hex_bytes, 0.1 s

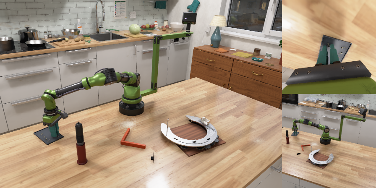R -439 725 1034, 0 100 0, -25 0 -97, 12. Camera 747, 1 42 91, 100 -3 0

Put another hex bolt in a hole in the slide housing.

806809819800800800DF1
